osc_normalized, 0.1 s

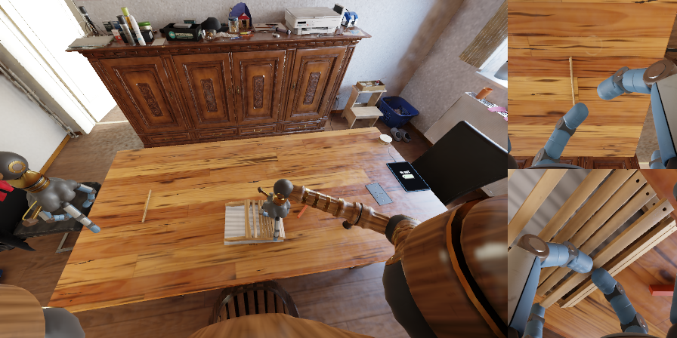R 481 -164 82, 3 7 -100, -9 -99 -7, 6, tips 0 -14 163, 121 0 175, 0 12 163, -121 0 174. L 517 631 318, 0 0 -100, -71 71 0, 24, tips 0 22 163, 146 0 158, 0 -21 163, -146 0 157. Base. Camera 109 -8 988, 61 -9 -79, -14 -99 0

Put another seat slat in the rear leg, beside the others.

[0.006, 0.001, -0.007, 0.000, 0.000, 0.000, 1.00, 0.000, 0.000, 0.000, 0.000, 0.000, 0.000, 0.000, 0.000, 0.000, 0.000, 0.000, 0.000, 0.000, 0.000, 0.000, 0.000, 0.000, 0.000, 0.76, 0.000, 0.000, 0.000, 0.000, 0.000, 0.000, 0.000, 0.000, 0.000, 0.000, 0.000, 0.000, 0.000, 0.000, 0.000]
